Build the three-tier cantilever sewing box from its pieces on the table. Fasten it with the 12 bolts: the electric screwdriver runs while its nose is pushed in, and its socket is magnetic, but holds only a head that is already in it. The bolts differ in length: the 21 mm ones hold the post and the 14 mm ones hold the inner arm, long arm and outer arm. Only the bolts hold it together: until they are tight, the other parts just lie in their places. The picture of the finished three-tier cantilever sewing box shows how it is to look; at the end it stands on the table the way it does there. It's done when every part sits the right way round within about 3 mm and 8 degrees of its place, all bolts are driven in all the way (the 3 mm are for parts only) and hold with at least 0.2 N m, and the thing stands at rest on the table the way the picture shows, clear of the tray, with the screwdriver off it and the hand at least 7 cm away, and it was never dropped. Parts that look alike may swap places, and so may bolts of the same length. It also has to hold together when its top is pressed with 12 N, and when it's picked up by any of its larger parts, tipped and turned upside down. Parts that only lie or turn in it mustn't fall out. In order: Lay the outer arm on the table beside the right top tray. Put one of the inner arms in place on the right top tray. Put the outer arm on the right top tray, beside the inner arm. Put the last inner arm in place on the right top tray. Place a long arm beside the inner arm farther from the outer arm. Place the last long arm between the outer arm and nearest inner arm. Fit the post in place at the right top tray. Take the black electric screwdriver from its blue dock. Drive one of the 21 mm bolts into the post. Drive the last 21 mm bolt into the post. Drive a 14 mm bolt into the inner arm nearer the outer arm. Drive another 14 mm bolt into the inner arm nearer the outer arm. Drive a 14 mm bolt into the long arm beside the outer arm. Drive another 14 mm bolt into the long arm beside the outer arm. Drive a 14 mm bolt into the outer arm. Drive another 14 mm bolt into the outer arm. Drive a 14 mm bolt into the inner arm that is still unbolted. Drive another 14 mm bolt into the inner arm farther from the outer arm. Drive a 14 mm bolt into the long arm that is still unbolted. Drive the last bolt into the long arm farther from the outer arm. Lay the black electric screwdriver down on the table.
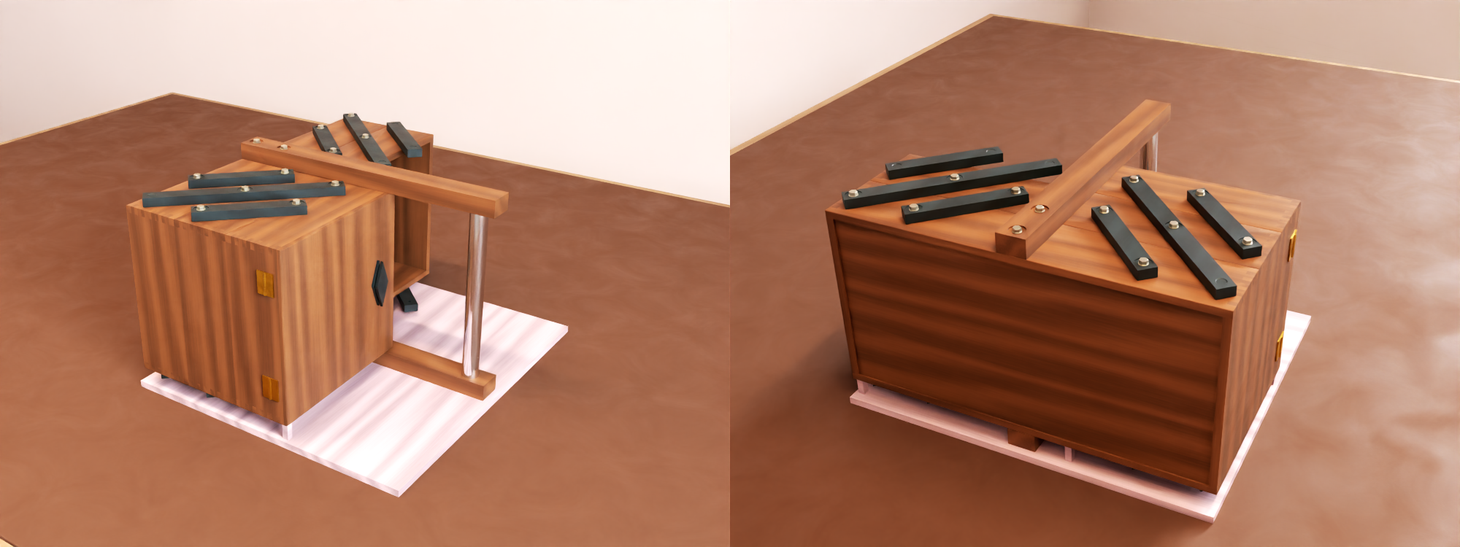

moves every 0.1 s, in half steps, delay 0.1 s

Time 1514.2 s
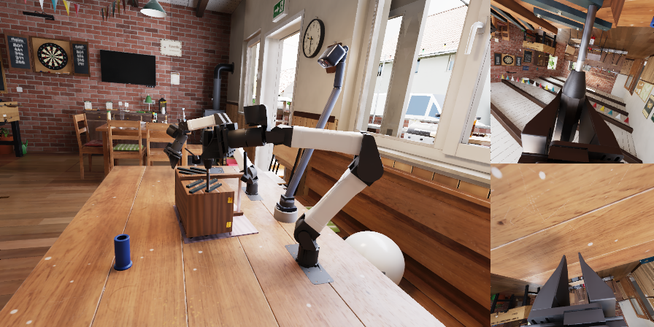C514 R405602618452587489523501403022 L467547451406523526475505403034

R616516628527484469500
R620514623525482468500
R623512619523480468500
R625510615521480466500
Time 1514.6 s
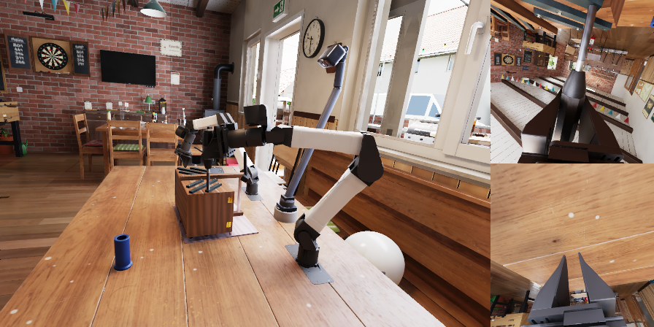C514 R420604636463593498527509404022 L467547451406523526475505403034

R632508610518480466500
R636508604516478463500
R641508601512478463500
R646514591508478463500
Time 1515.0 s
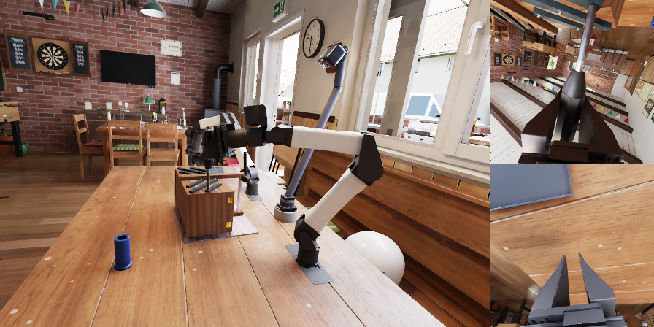C514 R436604651474597505533513406022 L467547451406523526475505403034

R653526578502478462500
R650538565500480462500
R631550555499484468500
R604562541497488474500
